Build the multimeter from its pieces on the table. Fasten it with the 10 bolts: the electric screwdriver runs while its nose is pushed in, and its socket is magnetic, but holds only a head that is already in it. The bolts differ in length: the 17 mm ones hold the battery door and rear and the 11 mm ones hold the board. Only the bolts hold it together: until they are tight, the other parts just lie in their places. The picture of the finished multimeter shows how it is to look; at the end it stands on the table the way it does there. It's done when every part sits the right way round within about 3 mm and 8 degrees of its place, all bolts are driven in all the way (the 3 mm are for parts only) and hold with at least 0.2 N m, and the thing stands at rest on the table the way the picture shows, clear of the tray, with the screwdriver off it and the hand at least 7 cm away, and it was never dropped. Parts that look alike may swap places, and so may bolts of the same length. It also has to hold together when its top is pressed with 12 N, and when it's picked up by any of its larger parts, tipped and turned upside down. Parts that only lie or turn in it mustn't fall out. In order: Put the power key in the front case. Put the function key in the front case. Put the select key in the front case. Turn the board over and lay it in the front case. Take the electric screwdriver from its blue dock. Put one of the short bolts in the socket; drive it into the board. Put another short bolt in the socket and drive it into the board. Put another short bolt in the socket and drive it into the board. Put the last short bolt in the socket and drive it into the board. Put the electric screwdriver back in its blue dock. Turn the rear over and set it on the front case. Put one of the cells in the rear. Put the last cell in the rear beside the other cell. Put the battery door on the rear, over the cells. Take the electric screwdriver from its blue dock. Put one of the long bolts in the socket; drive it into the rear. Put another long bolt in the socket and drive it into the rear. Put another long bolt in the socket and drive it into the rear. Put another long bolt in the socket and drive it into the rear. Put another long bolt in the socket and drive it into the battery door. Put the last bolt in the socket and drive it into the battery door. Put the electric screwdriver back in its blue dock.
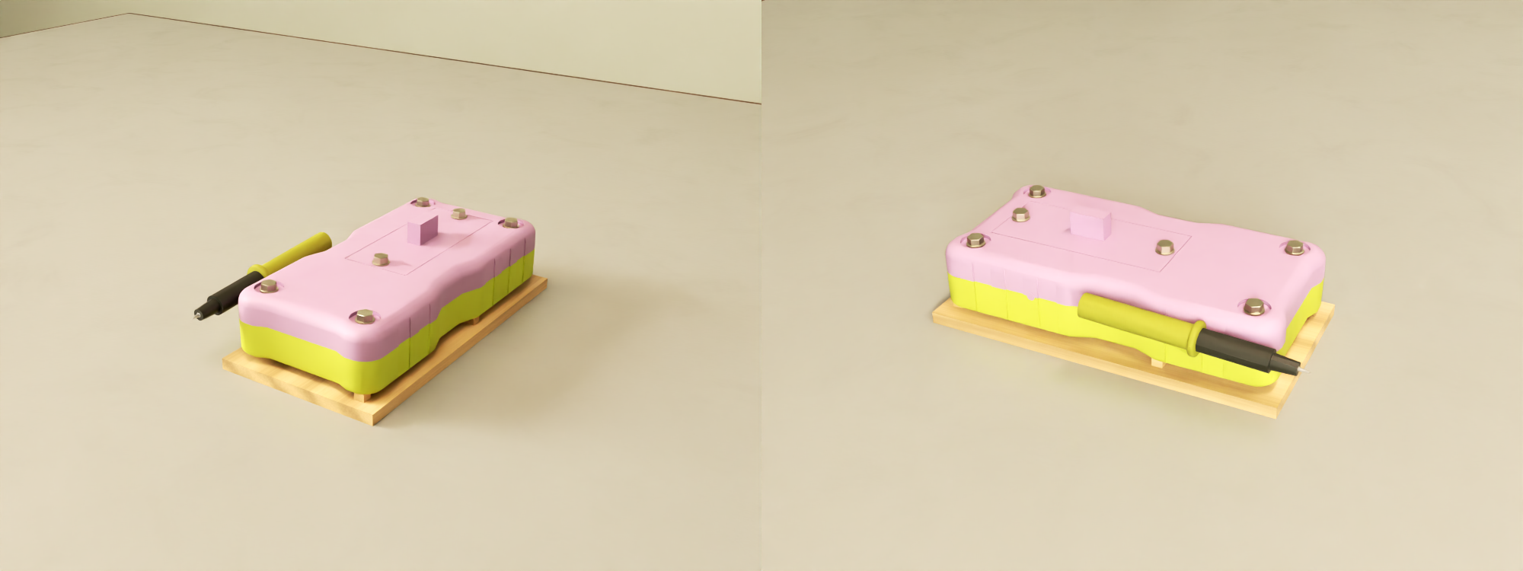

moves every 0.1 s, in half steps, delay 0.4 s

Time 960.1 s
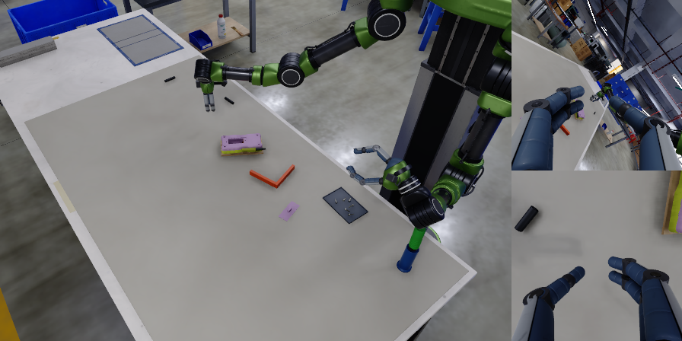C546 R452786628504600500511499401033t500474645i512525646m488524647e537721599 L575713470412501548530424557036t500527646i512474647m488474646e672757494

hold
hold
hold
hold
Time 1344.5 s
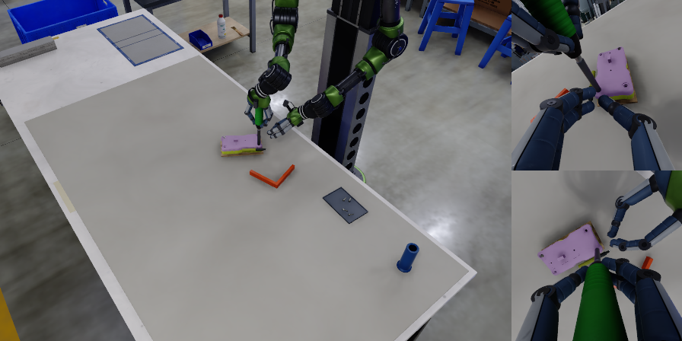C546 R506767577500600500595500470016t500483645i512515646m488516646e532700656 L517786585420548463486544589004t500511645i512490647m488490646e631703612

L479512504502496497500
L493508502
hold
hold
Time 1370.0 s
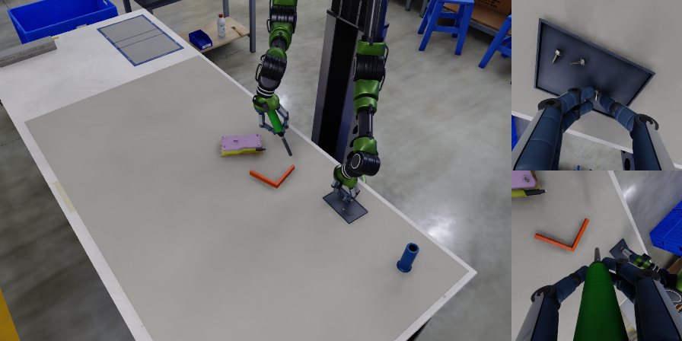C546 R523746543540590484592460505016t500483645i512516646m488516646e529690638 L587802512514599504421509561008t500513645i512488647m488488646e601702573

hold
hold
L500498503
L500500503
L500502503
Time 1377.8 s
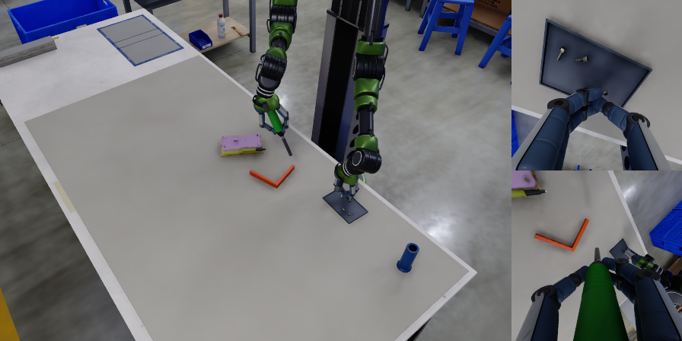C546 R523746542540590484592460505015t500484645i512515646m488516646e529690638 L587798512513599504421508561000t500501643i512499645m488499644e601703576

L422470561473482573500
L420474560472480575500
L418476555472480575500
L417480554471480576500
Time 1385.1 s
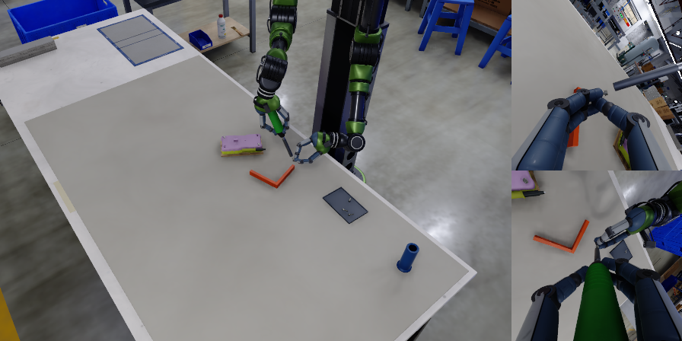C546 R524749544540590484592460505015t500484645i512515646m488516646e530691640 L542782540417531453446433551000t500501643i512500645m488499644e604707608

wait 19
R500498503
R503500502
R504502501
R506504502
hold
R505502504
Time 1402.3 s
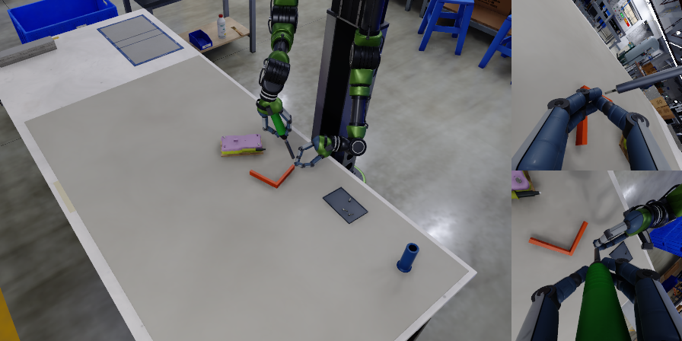C546 R526751544540590484592460505014t500484645i512515646m488516646e530691640 L544785539417531453446433551000t500503645i512498646m488496647e604707602

hold
Li500499500m500501500
Lt500501500i500499500
hold
Lt500500499m500501499
Lt500499500m500501499
Lt500498500i500501500m500502499
R499492504 Lt500498499
R496488505 Lt500499500m500501500
R487486510500502503500 L496498505498502499500t500501500i500499500
R471486518502504504500 L488498509498504496500t500499500i500499500m500501499
R445490531505508509500 L468498521497508490500t500502500i500498500m500500499
R421496542507510513500 L444498535498514486500t500505501i500495501m500497500
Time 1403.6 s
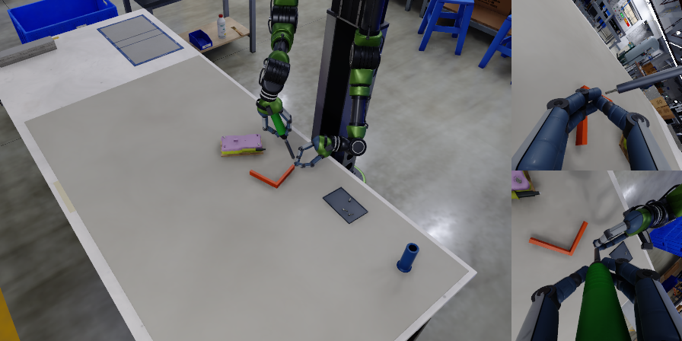C546 R526750544540590484592460505014t500484645i512515646m488516646e530691640 L544785539417531453446433551000t500503644i512498646m488496647e604707602

R404506554511514519500 L419498551498522480500t500508501i500493501m500495500
R396512561512516520500 L402496560497528475500
R395514563514518521500 L393496566497532472500
R395514560514518521500 L390496569495532471500
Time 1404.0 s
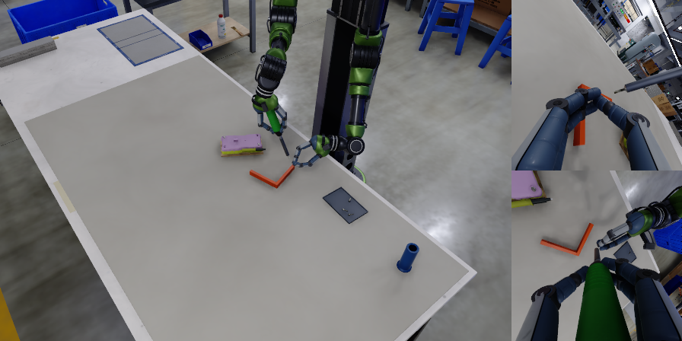C546 R518749548535592485594465500014t500484645i512515646m488516646e528693642 L539786542417534456445436554000t500505645i512496646m488495646e604707605

R393512559514518521500 L387500569495532471500
R392510557513518523500 L384502567495532471500
R393512559513518523500 L384500567497532472500
R397516557513518523500 L387500566497532472500
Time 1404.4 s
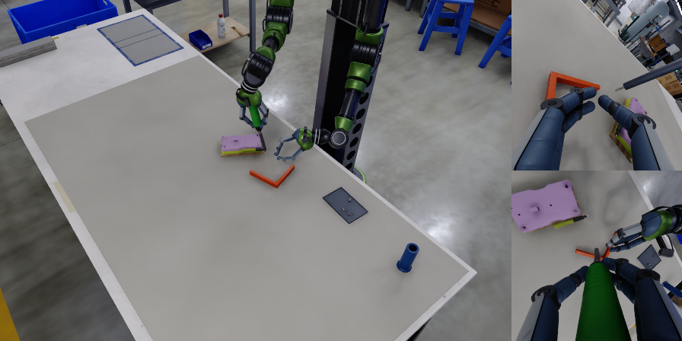C546 R499752558522597489596476488014t500484645i512515646m488516646e525695646 L521786552417547470446446565003t500511646i512490647m488491646e607707609

R409522551512516520500 L390500566497532472500
R428528543510512516500 L393500561497530472500
R455528528 L414500552497524478500
R479526517 L439498539500518484500
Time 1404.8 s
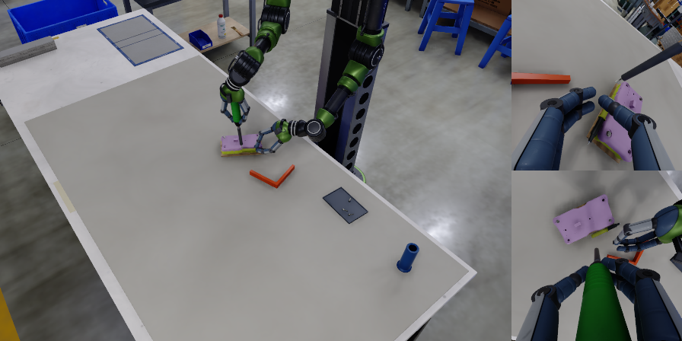C546 R480755568509599495597490476014t500484645i512515646m488516646e521695648 L501787564422560483450457576004t500511646i512490647m488490646e605707605

R495514506500500503500 L470498522
L487496510
hold
hold
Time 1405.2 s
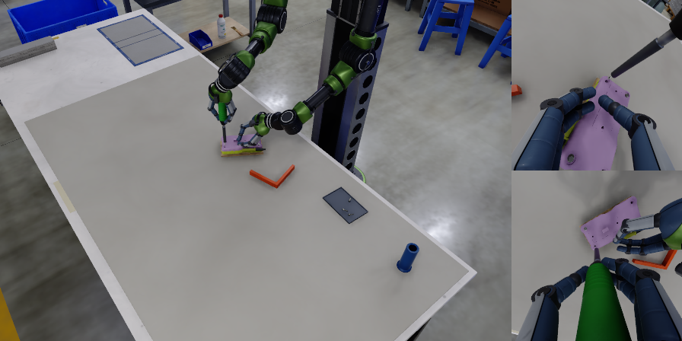C546 R470760574502600500596498471014t500484645i512515646m488516646e519695648 L486787573430571493457466583004t500511646i512490647m488490646e595707599

R500498503
L502500501498500499500
Rt500522490
hold
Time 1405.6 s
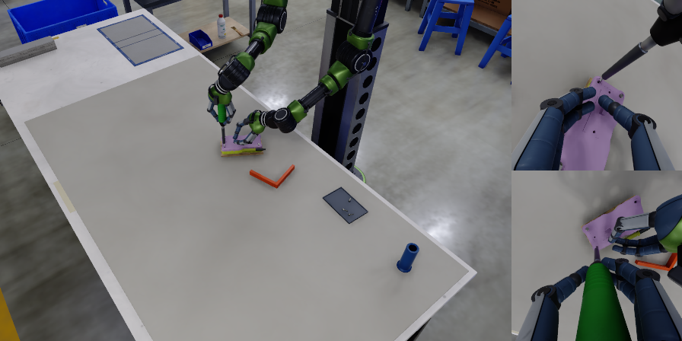C546 R470761574501600500596499471014t500484645i512515646m488516646e519695648 L484787575430572495458466584004t500511646i512490647m488490646e594706598

hold
hold
R502496501
hold
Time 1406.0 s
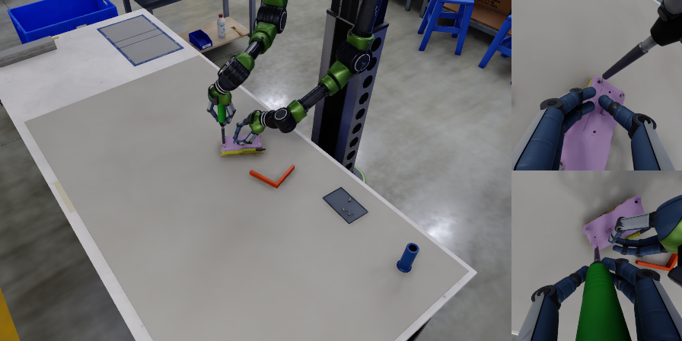C546 R470761574501600500596499471014t500484645i512515646m488516646e519695648 L484787574431572494458466584004t500511646i512490647m488490646e594706598

hold
hold
hold
hold
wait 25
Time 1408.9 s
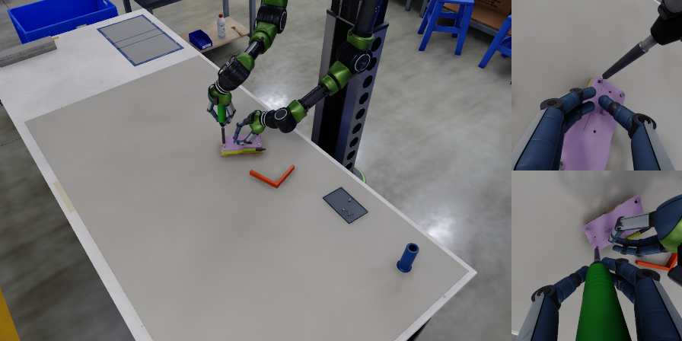C546 R470761574501600500596499471014t500484645i512515646m488516646e519695648 L484787574431572494458466584004t500511646i512490647m488490646e594706598

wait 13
Rm500478490
hold
R503498502
R505502504
R506504505
R505504504
R502502504
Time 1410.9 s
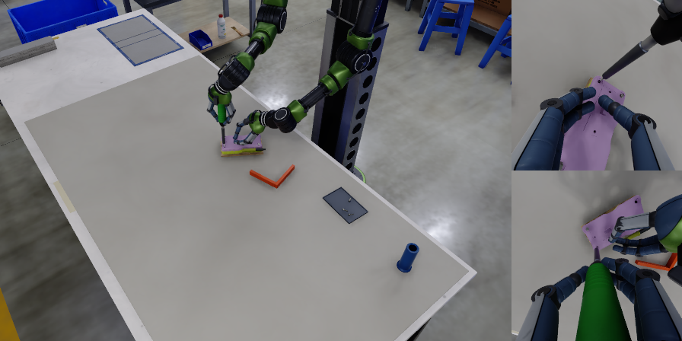C546 R470761574501600500596499471014t500484645i512515646m488516646e519695648 L484787574431572494458466584004t500511646i512490647m488490646e594706598

hold
hold
hold
hold
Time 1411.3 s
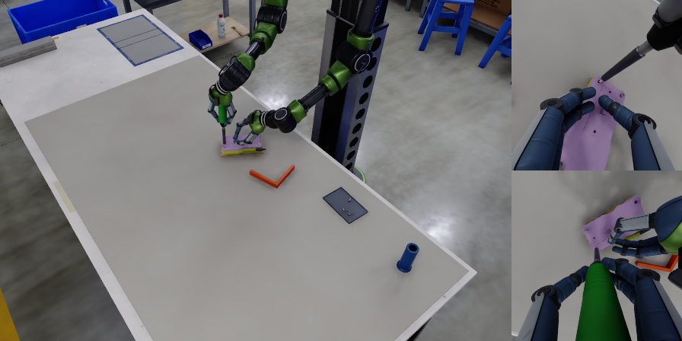C546 R470762574501600500596499471014t500484645i512515646m488516646e519695649 L484787574431572494458466584004t500511646i512490647m488490646e594706598

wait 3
R502498501
hold
hold
R500498503
hold
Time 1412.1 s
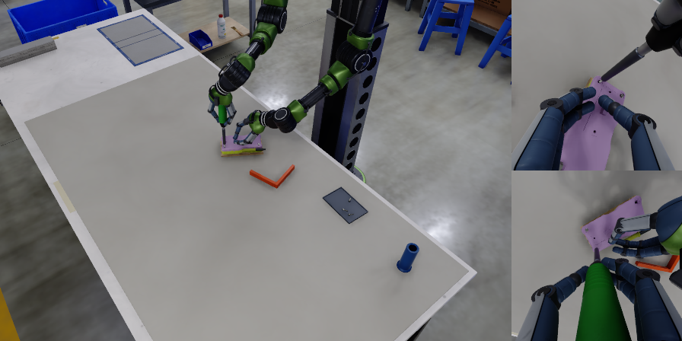C546 R470762574501600500596499471014t500484645i512515646m488516646e519695649 L484787574431572494458466584004t500511646i512490647m488490646e594706598

hold
R502500501
hold
R503498500
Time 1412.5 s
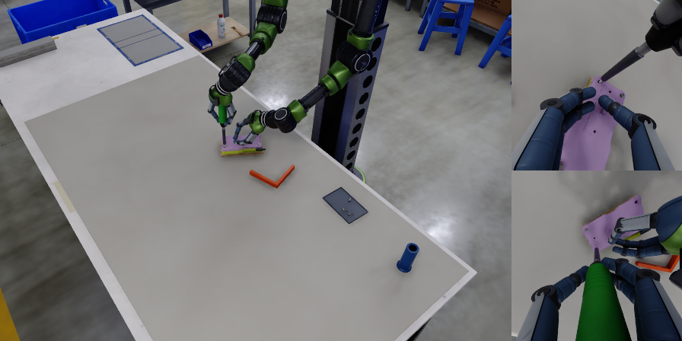C546 R470762574501600500596499471014t500484645i512515646m488516646e519695649 L484787574431572494458466584004t500511646i512490647m488490646e594706598

hold
R503498502
hold
hold
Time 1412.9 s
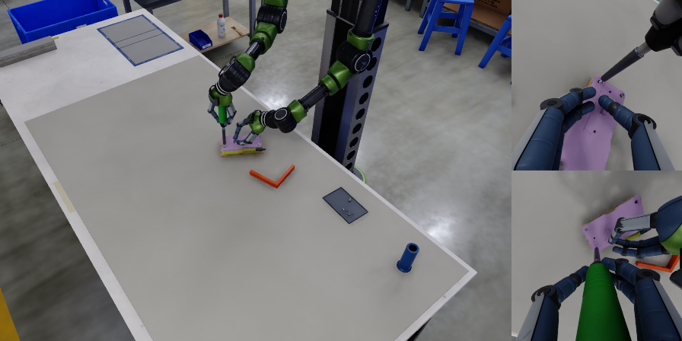C546 R470762574501600500596499471014t500484645i512515646m488516646e519695648 L484787575431572494458466584004t500511646i512490647m488490646e594706598

R502498504
hold
hold
R499498504
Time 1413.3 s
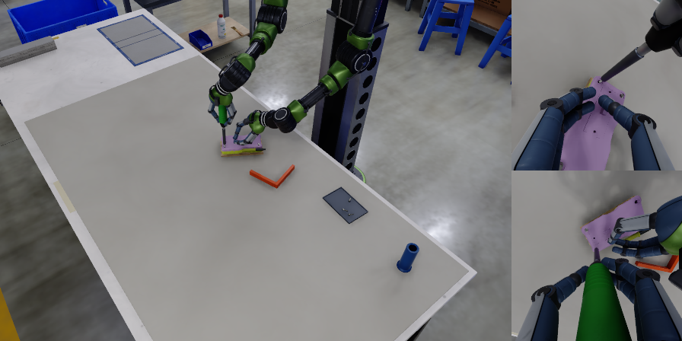C546 R471762574501600500596499471014t500484645i512515646m488516646e519695649 L484787574431572494458466584004t500511646i512490647m488490646e594706598

R498498503
hold
R499498502
R500498500
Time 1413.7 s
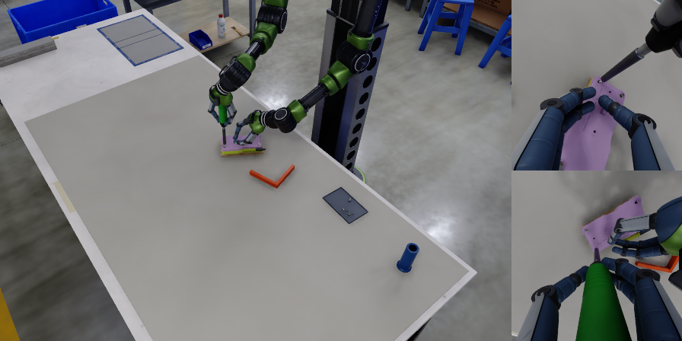C546 R471762574501600500596499471014t500484645i512515646m488516646e519695649 L484787574431572494458466584004t500511646i512490647m488490646e594706598

hold
R502498501
hold
hold
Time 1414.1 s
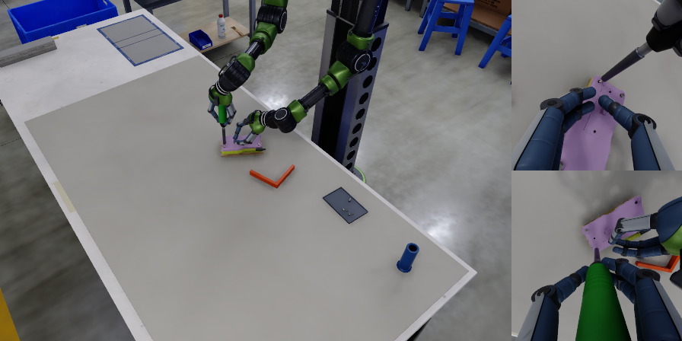C546 R470762574502600500596498471014t500484645i512515646m488516646e519695649 L484787574431572494458466584004t500511646i512490647m488490646e594706598

R502498501
hold
hold
hold
hold
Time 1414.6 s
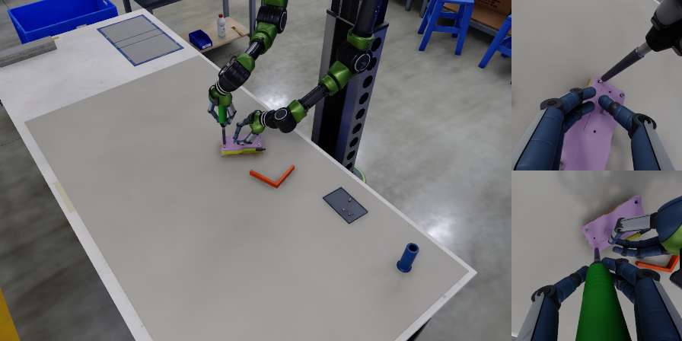C546 R470762574502600500596498471014t500484645i512515646m488516646e519695649 L484787574431572494458466584004t500511646i512490647m488490646e594706598

hold
R500498503
hold
R499498502
hold
R500498500
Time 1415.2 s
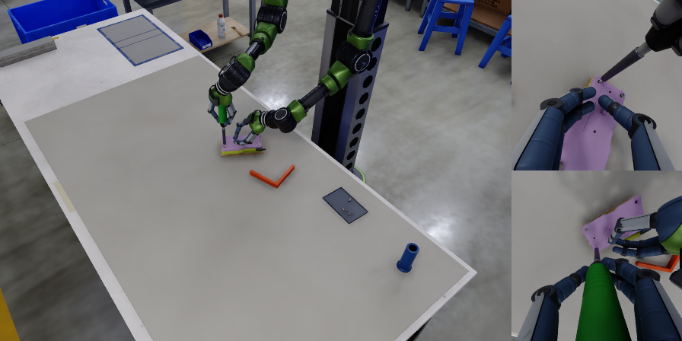C546 R470762574502600500596498471014t500484645i512515646m488516646e519695649 L484787574431572494458466584004t500511646i512490647m488490646e594706598

hold
R503498500
hold
R504498501
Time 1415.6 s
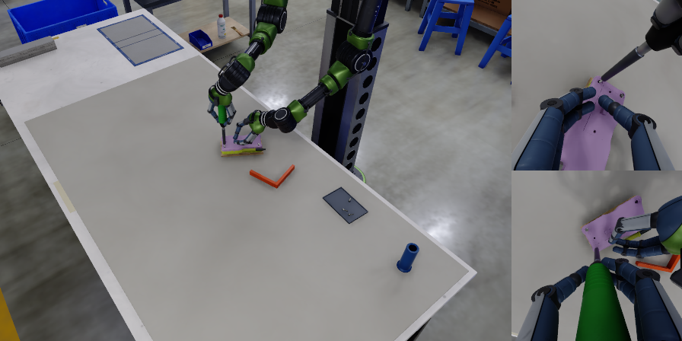C546 R470762574502600500596498471014t500484645i512515646m488516646e519695648 L484787574431572494458466584004t500511646i512490647m488490646e594706598

hold
R505498504
hold
hold
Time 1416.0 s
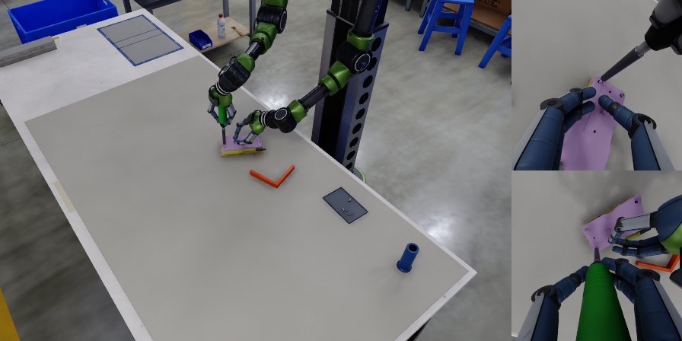C546 R470762574502600500596499471014t500484645i512515646m488516646e519695648 L484787574431572494458466584004t500511646i512490647m488490646e594706598

R502498504
hold
R501498506
R499500504
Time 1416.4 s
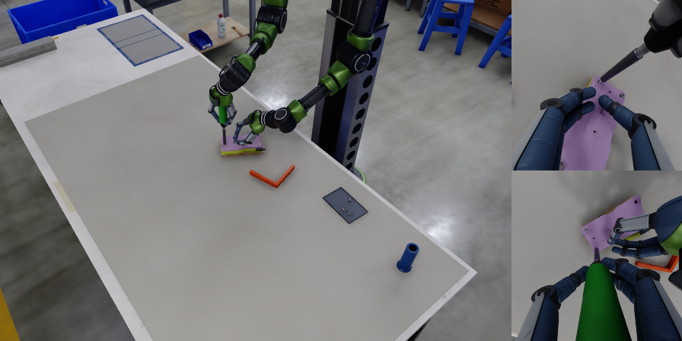C546 R471763574501600500596499471014t500484645i512515646m488516646e519695649 L484787574431572494458466584004t500511646i512490647m488490646e594706598

R499500504
R499500504
hold
R498500503
hold
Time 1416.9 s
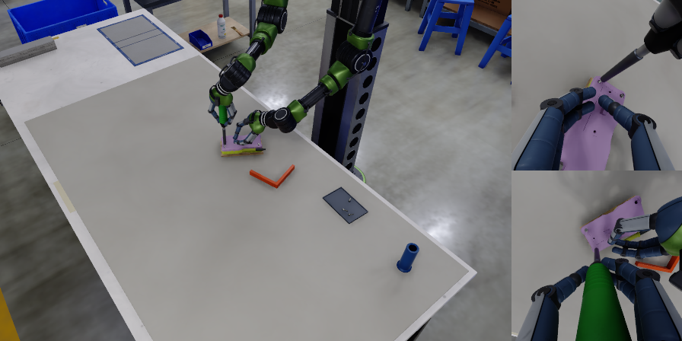C546 R471763575501600499596499471014t500484645i512515646m488516646e519695649 L484787574431572494458466584004t500511646i512490647m488490646e594706598

R499500502
R500500500
hold
R500498500
